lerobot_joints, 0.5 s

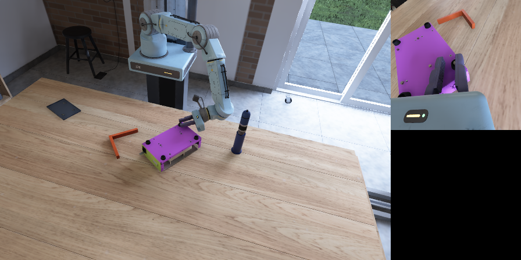R joints -58 76 -10 73 -88 103 -65, 524 319 89, 48 -85 -23, -87 -49 0, 20. Torso joints 567. Base. Camera 1326 542 825, -71 -14 -69, -26 96 7
{"j1.pos": -57.7, "j2.pos": 75.6, "j3.pos": -9.8, "j4.pos": 72.6, "j5.pos": -88.2, "j6.pos": 102.6, "j7.pos": -64.8, "grip.pos": 28, "t1.pos": 566.7, "forward.pos": 0.0, "left.pos": 0.0, "turn_left.pos": 0.0}

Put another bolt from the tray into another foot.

{"j1.pos": -57.9, "j2.pos": 74.4, "j3.pos": -10.1, "j4.pos": 73.4, "j5.pos": -88.1, "j6.pos": 102.7, "j7.pos": -65.3, "grip.pos": 15, "t1.pos": 566.7, "forward.pos": 0.0, "left.pos": 0.1, "turn_left.pos": 0.0}
